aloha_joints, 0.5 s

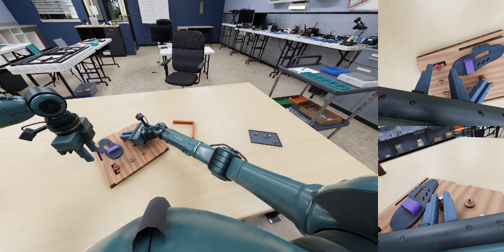R joints 51 -8 -54 42 -76 31 -75, 596 204 53, 33 90 -27, 94 -34 1, 11. L joints 100 57 -103 108 94 -84 140, 442 261 132, 0 0 -100, 100 -1 0, 32. Torso joints 323. Base. Head -12 42. Camera 111 -18 498, 73 -16 -67, -21 -98 0
[1.749, 0.993, -1.789, 1.881, 1.643, -1.474, 2.440, 0.29, 0.895, -0.148, -0.942, 0.730, -1.328, 0.538, -1.301, 0.10, 0.323, 0.000, 0.000, 0.000, -0.211, 0.729]

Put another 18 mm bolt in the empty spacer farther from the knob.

[1.749, 0.993, -1.789, 1.881, 1.643, -1.474, 2.440, 0.29, 0.893, -0.149, -0.940, 0.729, -1.327, 0.538, -1.305, 0.22, 0.323, 0.000, 0.000, 0.000, -0.211, 0.729]
